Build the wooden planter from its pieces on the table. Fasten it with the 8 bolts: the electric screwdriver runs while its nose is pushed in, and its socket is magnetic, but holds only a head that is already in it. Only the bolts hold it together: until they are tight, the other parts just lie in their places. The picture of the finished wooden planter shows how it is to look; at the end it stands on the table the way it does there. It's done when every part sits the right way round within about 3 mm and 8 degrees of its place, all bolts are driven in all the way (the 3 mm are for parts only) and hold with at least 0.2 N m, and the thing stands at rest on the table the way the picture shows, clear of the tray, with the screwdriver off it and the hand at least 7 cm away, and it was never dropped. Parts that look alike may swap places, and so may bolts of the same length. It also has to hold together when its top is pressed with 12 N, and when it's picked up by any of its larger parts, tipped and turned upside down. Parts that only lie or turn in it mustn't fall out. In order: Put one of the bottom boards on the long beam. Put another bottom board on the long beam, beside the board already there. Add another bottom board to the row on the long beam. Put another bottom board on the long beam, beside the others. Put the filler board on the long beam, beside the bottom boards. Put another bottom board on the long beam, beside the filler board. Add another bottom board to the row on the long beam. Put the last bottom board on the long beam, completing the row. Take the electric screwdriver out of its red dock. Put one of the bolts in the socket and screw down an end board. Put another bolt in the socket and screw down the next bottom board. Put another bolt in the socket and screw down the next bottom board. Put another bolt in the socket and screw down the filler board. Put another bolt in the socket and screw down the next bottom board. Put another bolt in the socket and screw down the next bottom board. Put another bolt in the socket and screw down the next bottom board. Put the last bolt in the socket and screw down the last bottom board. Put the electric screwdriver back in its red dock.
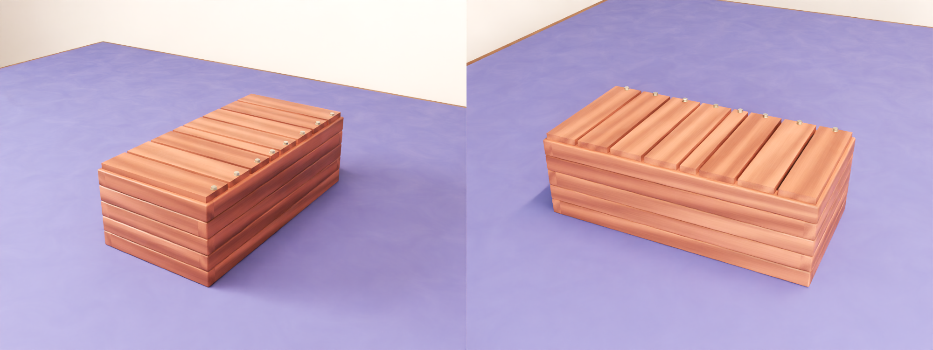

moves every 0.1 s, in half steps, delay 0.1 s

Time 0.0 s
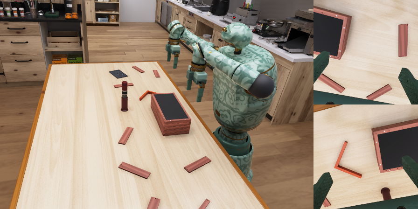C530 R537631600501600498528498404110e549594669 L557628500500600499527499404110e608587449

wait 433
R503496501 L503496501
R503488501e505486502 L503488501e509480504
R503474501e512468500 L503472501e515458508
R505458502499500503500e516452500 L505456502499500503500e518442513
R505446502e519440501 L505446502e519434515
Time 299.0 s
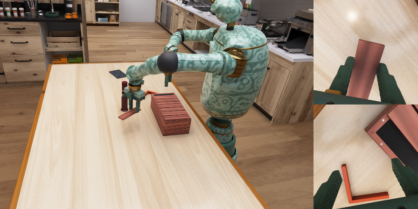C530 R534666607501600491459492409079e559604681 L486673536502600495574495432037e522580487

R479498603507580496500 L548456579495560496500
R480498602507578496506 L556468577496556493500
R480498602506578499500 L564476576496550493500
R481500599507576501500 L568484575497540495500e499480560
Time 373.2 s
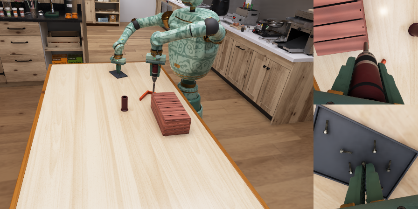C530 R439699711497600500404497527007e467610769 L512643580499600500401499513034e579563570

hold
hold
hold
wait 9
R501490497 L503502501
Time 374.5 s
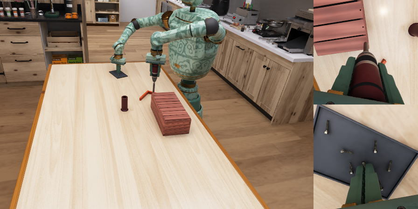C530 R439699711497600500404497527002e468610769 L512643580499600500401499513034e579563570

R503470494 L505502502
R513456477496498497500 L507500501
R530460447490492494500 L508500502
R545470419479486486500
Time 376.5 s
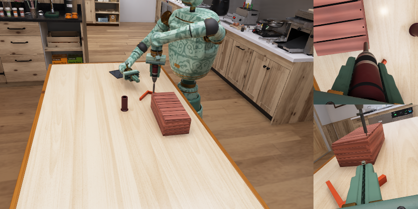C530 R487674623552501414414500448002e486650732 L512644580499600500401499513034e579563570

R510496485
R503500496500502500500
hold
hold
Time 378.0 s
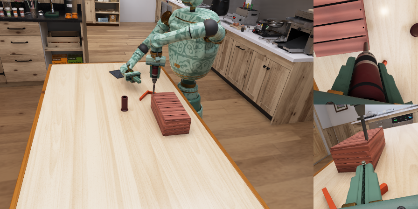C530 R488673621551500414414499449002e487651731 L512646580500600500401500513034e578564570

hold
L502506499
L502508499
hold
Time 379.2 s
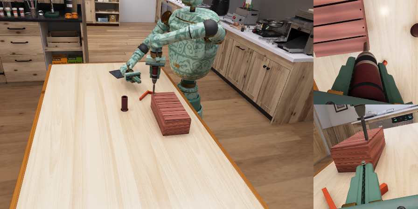C530 R488673621551500414414499449002e487651731 L512646580500600500401500513034e578565570

hold
hold
hold
hold
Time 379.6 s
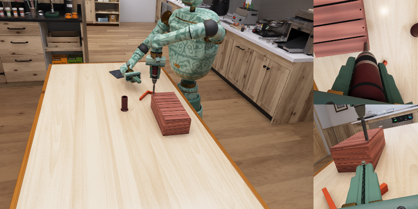C530 R488673621551500414414499449002e487651731 L512646580499600500401499513034e578565570

L500508500
hold
hold
hold
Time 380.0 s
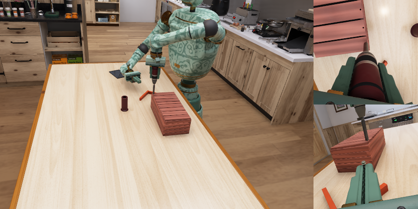C530 R488673621551500414414499449002e487651731 L512646580500600500401500513034e578565570

hold
hold
L502508499
hold
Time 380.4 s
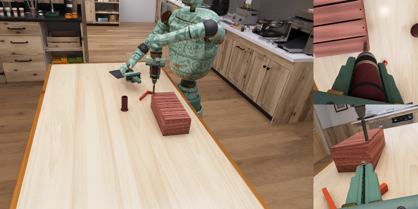C530 R488673621551500414414499449002e487651731 L512647580500600500401500513034e578565570

hold
hold
hold
hold
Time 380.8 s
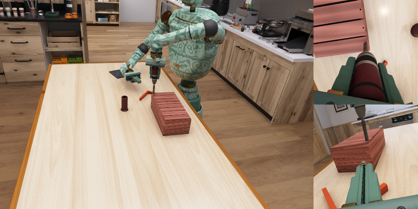C530 R488673621551500414414499449002e487651731 L512647580499600500401499513034e578565569

L500508500
hold
hold
hold
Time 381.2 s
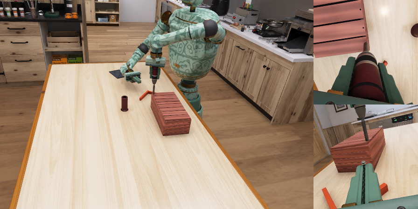C530 R488673621551500414414499449002e487651731 L512647580500600500401500513034e578565570

hold
hold
hold
hold
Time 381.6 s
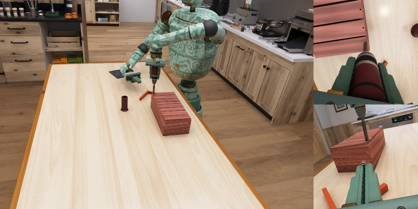C530 R488673621551500414414499449002e487651731 L512647580500600500401500513034e578565570

hold
hold
hold
hold
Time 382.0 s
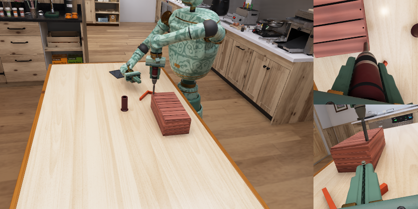C530 R488673621551500414414499449002e487651731 L512647580500600500401500513034e578565570

hold
hold
hold
hold
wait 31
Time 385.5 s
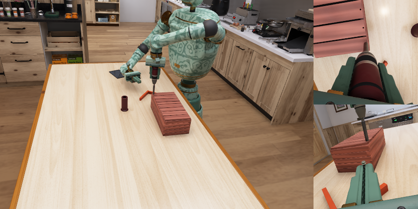C530 R488673621551500414414499449002e487651731 L512647580500600500401500513034e578565570

hold
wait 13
L500502500
L500488500
L499474503
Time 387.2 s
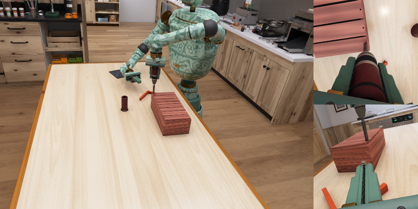C530 R488673621551500414414499449002e487651731 L512647580500600500401500513033e578565570

L494460515
L485456535500510500500
L468466563500534500500
L457478585500552500500
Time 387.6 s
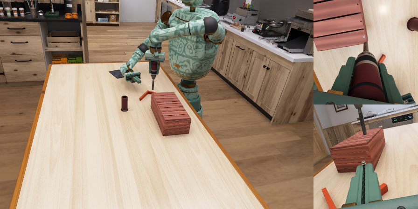C530 R488673621551500414414499449002e487651731 L509639587499600500403499524034e575561573

L451484595500560500500
L452486597501564502500
L452484599501568502500
L454488596501564502500
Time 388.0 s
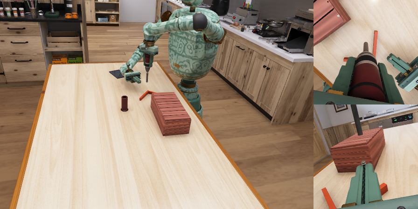C530 R488673621551500414414499449002e487651731 L498636607500600501425499566034e561559582

L457494587501552502500
L464504572501538502500
L478516544498518501500
L491524521498506501500
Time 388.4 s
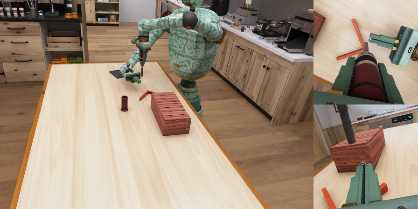C530 R488673621551500414414499449002e487651731 L491636622500600501446499584034e553560590

hold
L500502500
hold
hold
hold
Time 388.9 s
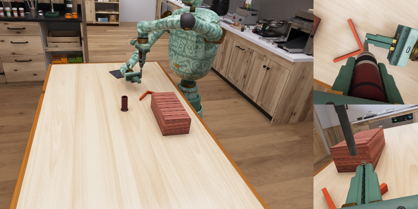C530 R488673621551500414414499449002e487651731 L490639623499600500447499585033e550562591

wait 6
L500500500
L493508495
L488518491
L492520493
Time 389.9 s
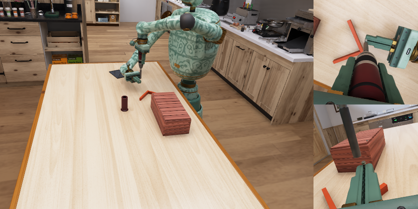C530 R488673621551500414414499449002e487651731 L488642622499600500446499584033e549564592

R501498502 L496514497
L500508500
R503494501 L503508501
R502494499 L502510499
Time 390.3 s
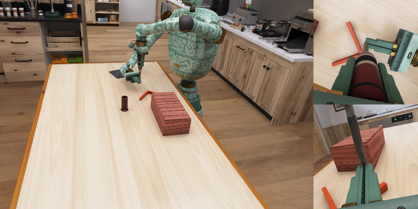C530 R488674621551501414414499449002e487651731 L488644622500600501446499584033e549565592

L502508499
L503506501
L504504503
L502504504
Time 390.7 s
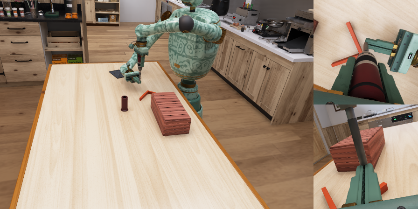C530 R488674621551501414414499449001e487651731 L488644622499600500446499584033e549566591

L500504504
L499504503
L498504501
L499506498
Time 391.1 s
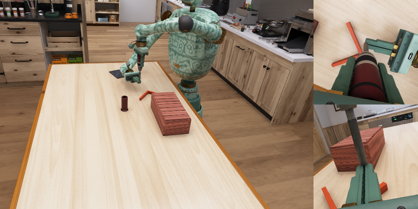C530 R488674621551501414414499449002e487651731 L488645622500600500446500584033e549566592

hold
hold
R503496501497500499507 L502504499
L502506499
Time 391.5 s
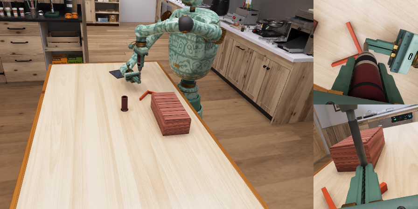C530 R488674621551501414414499449002e487651731 L488645622500600501446499584033e548566592

R503494501500498500507 L503506501
hold
hold
R502494499497500499500
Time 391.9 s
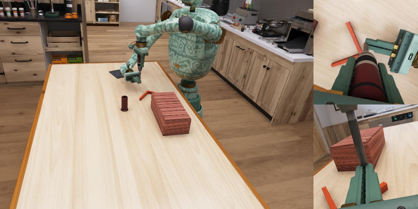C530 R488674621551502414414499449003e486651731 L488645622500600501446499584033e549566592

L500502500
R501496502 L501500502
L501498502
hold
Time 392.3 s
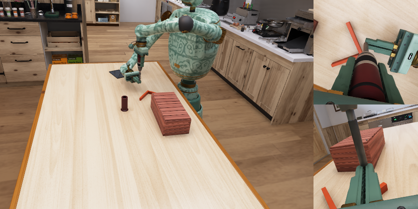C530 R488674621551501414414499449003e487651731 L488645622499600501446499584033e549566592

hold
hold
hold
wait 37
R502496499499500498516
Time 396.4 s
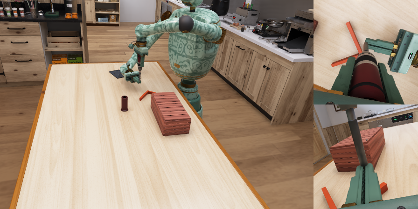C530 R488674621551501414414499449002e487651731 L488645622499600501446499584033e549566592

hold
hold
hold
L501490502
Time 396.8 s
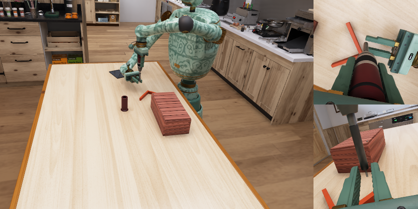C530 R488673621551500414414499449018e487651731 L488645621499600500446499584033e549566592

L503484501
R495500512 L504472495
R482498530 L506460490
R470498546513500491500 L518460470
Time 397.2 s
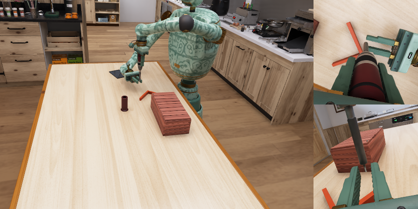C530 R488673622551500414414499449018e487651731 L488642621499600500447499585033e549565591

R468498549538502473500 L533470443
R472498545556504456500 L547482420
R478498535565508448500 L553488410
R482500530567514447503 L553492410e565488456
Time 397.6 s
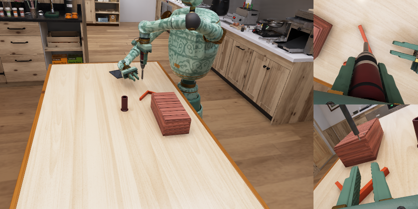C530 R481673631551511414416527454018e481646741 L494636610499600500447499584033e558560584

R482500530567518447500 L553492410
R481500531567522447500e458438523 L553492410
R480498529570526448500 L554492407
R481500531568530449503 L551496410
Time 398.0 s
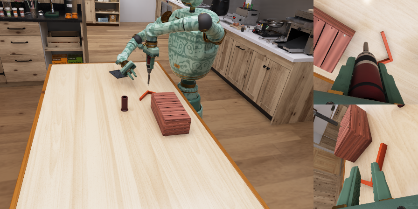C530 R477673637548533419432572489018e472635748 L505635591499600501447499584034e572559575

R481500531567536452497 L549502414500500500500
R481500531564540454500 L536510432
R481500531563544457497 L524522460
R480500534561546458497 L511522483
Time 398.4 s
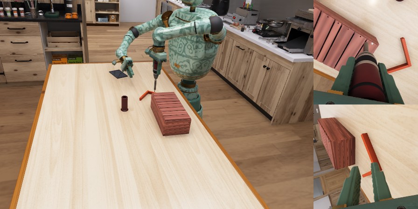C530 R472674643544553428466584541018e465622751 L515636573499600501447498585033e584560569

R480498534560550460500 L503510496
R480500534560556460500 L500500500500500500500
R481500531558558464500
R481500531555560468500
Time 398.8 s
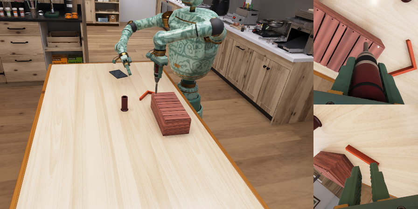C530 R468674651538570440512561579015e461611752 L516639570499600501447499585033e585562568

R480500534554564470500
R478500535552568474503
R480502534551570477500
R479502532549572480497
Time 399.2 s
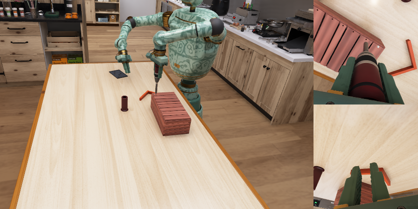C530 R463675658530583454560521577017e459603751 L516639570499600501447499584033e585562568

R479502532546574484500
R481500528539568488500
R486502524528554494500
R488502520523544496500
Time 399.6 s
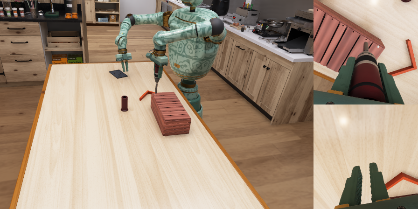C530 R458676666520593470594490534014e458598749 L516639570499600501447499585033e585562568

R489500517520540496500
R489500517519540497503
R491502516518540499500
R491502516517540502497e497488490
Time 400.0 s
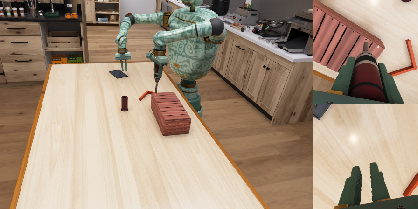C530 R456676670515597479599485502017e458597748 L516639570499600501447499585033e585562568

R491500516517540502500
R492500515516536500500e503522501
R494502515512530500500e512570514
R492502515511528503500e519590519
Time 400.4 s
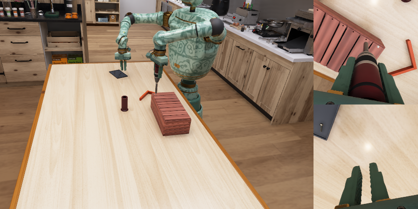C530 R454676673510599487596487473014e459602749 L516639570499600501447499584033e585562568

R489502517512532505500e525594512
R487502518514538504497e529588503
R477508538514540504500e529568511
R460516565513538507500e526542531
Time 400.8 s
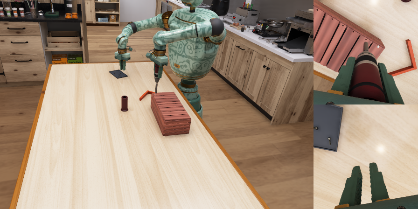C530 R452677676506600493588492453011e463616750 L516639570499600501447499584033e585562568

R447524583510526506500
R443530588
R442532586
R442536586500500500503
